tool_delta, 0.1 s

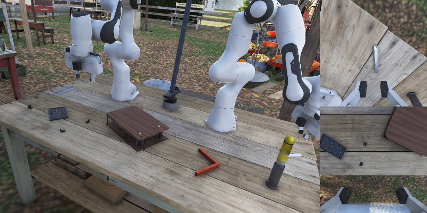R -335 356 1010, 0 100 0, 89 0 -45, 80. L 733 517 895, -2 100 3, 8 3 -100, 24. Camera 648, 3 43 90, 100 -8 0

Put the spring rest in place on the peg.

R500500500500500500500 L511497546500502493500
